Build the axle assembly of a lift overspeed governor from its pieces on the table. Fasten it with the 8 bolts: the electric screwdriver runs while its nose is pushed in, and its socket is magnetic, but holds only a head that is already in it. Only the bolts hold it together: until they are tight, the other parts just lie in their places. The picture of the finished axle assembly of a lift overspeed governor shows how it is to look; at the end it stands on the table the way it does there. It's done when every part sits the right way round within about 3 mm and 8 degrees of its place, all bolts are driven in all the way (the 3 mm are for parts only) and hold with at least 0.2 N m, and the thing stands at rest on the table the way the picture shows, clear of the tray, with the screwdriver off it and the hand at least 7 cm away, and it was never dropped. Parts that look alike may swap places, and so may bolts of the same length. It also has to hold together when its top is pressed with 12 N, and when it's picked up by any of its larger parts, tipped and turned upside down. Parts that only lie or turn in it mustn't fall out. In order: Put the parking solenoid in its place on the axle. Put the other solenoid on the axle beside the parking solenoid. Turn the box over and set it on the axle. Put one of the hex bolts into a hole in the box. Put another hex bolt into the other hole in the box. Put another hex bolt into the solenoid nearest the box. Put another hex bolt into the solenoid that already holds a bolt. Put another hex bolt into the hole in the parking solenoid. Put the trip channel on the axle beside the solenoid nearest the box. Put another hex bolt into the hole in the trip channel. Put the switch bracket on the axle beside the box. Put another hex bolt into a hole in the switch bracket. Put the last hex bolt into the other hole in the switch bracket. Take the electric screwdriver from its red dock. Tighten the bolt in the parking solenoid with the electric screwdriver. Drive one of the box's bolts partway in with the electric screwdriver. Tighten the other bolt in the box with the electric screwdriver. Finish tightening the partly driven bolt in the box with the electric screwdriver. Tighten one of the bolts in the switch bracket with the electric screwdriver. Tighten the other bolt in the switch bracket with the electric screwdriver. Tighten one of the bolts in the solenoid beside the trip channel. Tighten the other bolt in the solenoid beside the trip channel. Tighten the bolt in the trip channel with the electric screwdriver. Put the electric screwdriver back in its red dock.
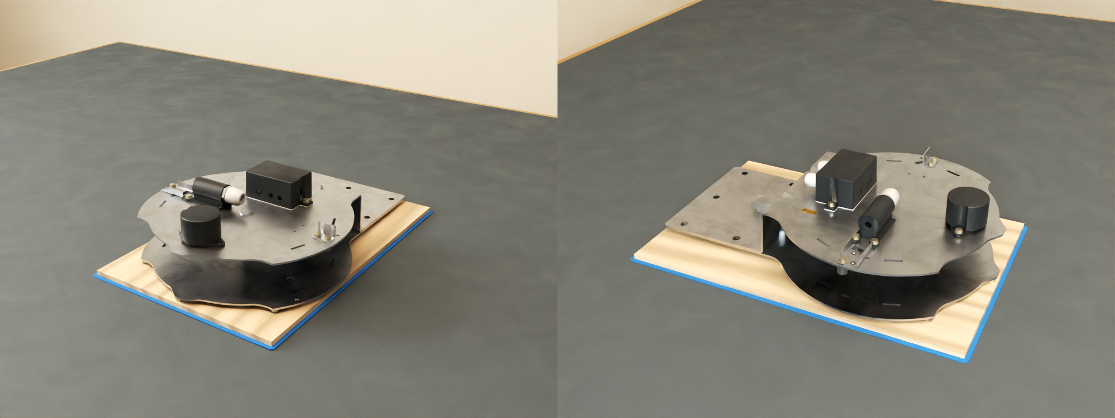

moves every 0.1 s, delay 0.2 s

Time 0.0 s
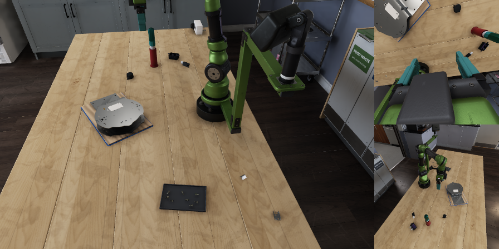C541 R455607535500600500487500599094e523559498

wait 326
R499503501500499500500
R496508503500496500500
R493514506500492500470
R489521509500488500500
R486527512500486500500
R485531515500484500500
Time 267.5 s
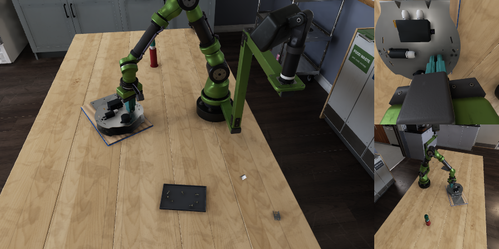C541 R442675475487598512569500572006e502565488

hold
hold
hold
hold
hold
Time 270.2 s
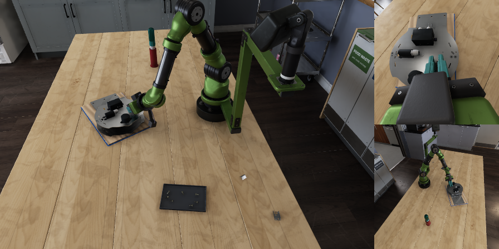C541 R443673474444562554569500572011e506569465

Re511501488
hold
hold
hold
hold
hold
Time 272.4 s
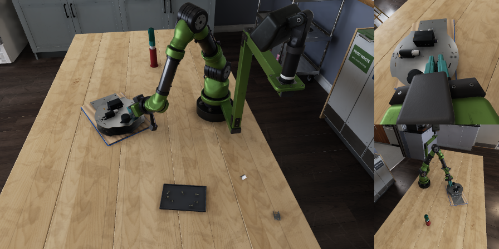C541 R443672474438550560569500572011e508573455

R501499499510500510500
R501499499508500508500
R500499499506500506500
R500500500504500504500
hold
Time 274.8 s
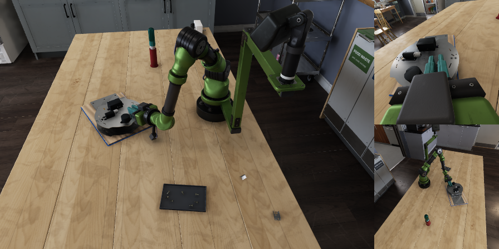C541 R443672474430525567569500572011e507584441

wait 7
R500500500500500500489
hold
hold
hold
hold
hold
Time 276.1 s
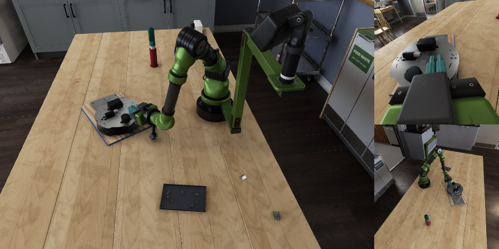C541 R443672474430525567569500572006e507584441

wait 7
R500499500
R500494500e498493508
R500488501
R499487501499502499500e499487515
R499490502498504498500
R499495503496506497500
R499498504495508496500
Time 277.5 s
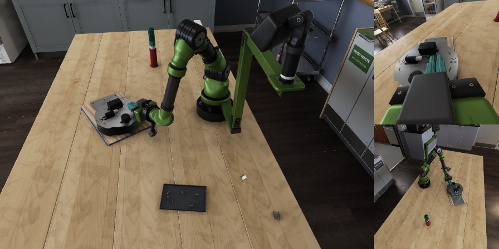C541 R443667474433528569572500570006e506579447

R499499505494511494500
R500499506492513494500e498494511
R500500506491514494500
R499501506491514494500
R499500506490514495500
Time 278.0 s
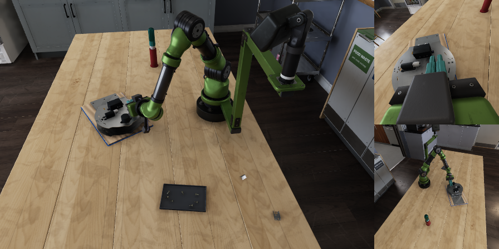C541 R443667477455545577586500551006e505575454

R499500505490514496500
R499500505490514496500
R499500506489514496500
R499500505489514497500
R499500504490514498500
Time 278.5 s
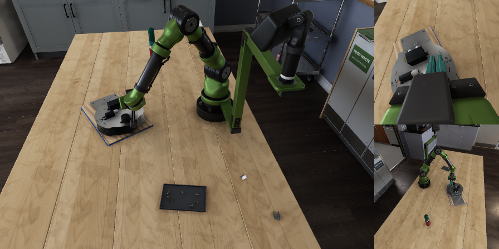C541 R442667480480563575597500525006e501574461

R499500504490515498500
R499500504489515499500
R499500504489514500500
R499500504489514500500
R498500504489514500500
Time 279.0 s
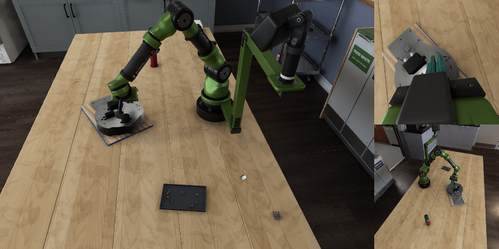C541 R442667483501578563600500498006e497573467

R497500503489514501500
R497499503489514502500
R497499503489514503500
R496500503490514503500
R496500503490514504500
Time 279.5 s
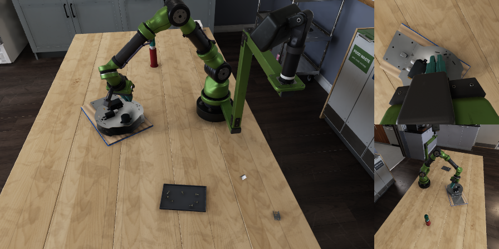C541 R440667484513588545596500473006e495572474

R496500503490514504500
R495500503490514505500
R495499503490515506500
R496499503491515506500
R495499503491514506500
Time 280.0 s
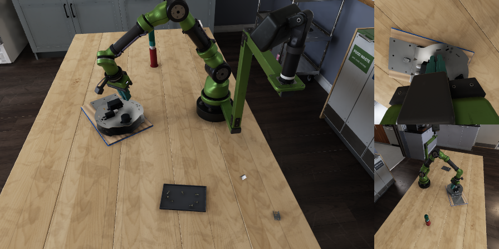C541 R438666486514596523585500448006e495570480

R494499503491514507500
R494499503492514507500
R495499502493513507500
R495500502494511507500
R496501502495510506500
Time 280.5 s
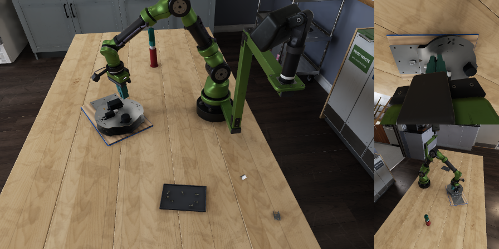C541 R435666487505600505568500427006e498568485

R497503502496507504500
R498505502498505502500
R499504501499503501500
hold
hold
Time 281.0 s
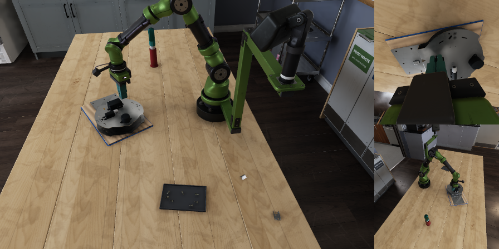C541 R433668488499600498559499419006e499567487

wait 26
R501505500
R501511500
R500513500
R500510500
R500507500
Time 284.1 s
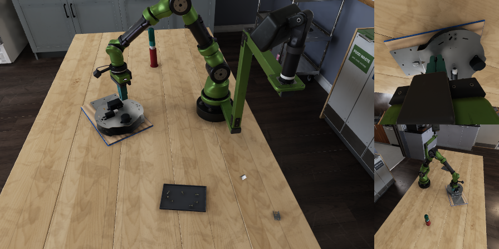C541 R433671488499600498559499419006e497568486

R500504500
R500503500
R500503500
hold
hold
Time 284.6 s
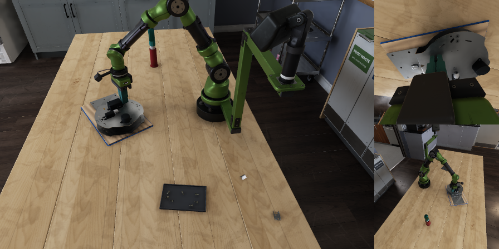C541 R433674488499600498559499419006e496569486

hold
hold
Re500500495
hold
hold
hold
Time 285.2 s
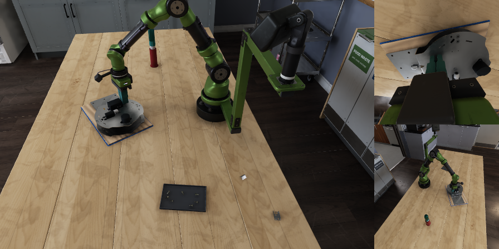C541 R433674488499600498559499419006e496569485

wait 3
R500501500
R500503500
R500504500
R501502500
hold
hold
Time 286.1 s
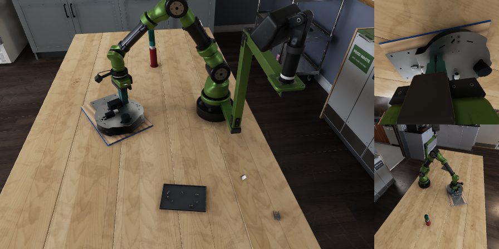C541 R433675488498600498559499419006e495569485

R501501500
hold
R500501500
hold
R500501499
hold
R501501499
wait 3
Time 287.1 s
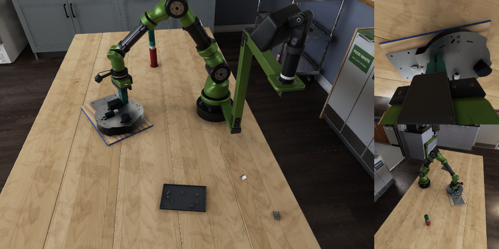C541 R433675488498600498559500419006e495569485

hold
hold
hold
Re499502490
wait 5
R500501500
R500500500500499500515
R500500500500499500504
hold
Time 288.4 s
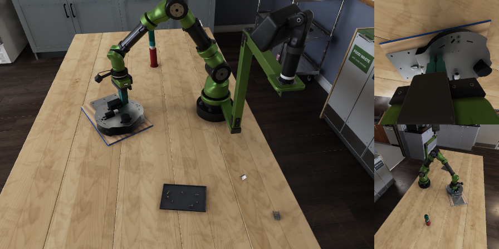C541 R433675488499600498559499419006e495570482

hold
hold
hold
hold
hold
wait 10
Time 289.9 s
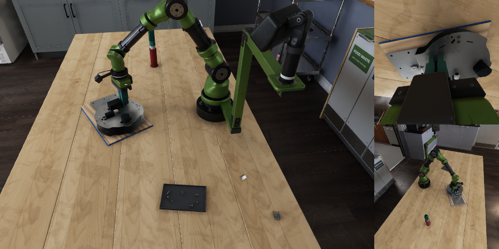C541 R433675488499600498559499419010e495570482

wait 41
R500499500
R502493501
R503485502
R504481501500499500500
R503480499500497500500
R503484496500494499500
R504489492500492499500
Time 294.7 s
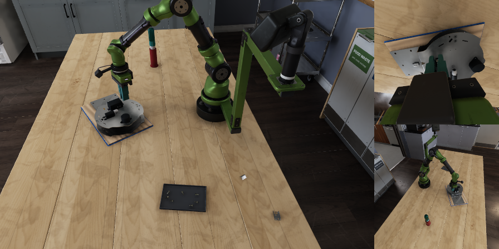C541 R435667488498600498561499421010e500567484

R505490488501488500500
R506488486501485500500
R506488484501483499500
R506488483501482499500
R506488483500481499500
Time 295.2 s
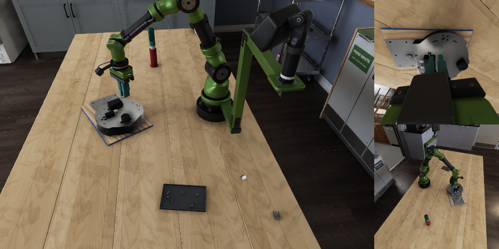C541 R438661482500600499578500438010e505564483

R507488484500481500500
R507489484501482500500
R506489483501482499500
R506491482501482499500
R508492482501482500500
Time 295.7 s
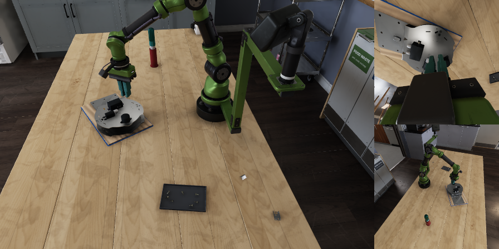C541 R442654472501600501596500473010e510563483

R509492483500482500500
R508491484500482500500
R508491484501482500500
R507491484501482500500
R507493484501481500500
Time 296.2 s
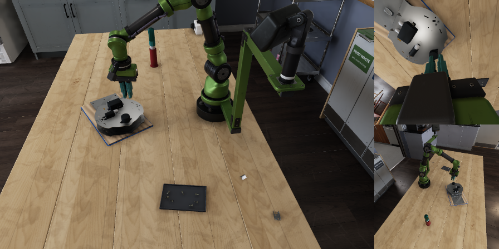C541 R446649462500600503600500507010e514561483

R508494484501481500500
R508495483501482500500
R508495482500482500500
R508496483500482500500
R508497483501482500500
